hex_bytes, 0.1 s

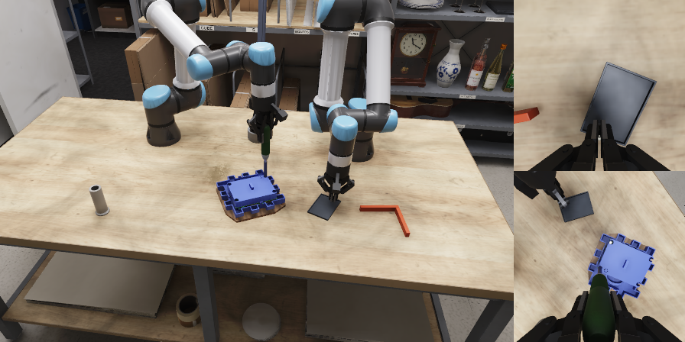R 25 676 1099, 4 100 -2, -74 2 -67, 30. L 264 875 1017, -1 100 1, -98 -1 20, 3. Camera 917, 0 60 80, 100 0 0

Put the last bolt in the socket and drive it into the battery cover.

8007FF800800800800E0C8077FF7BA800800800FFF
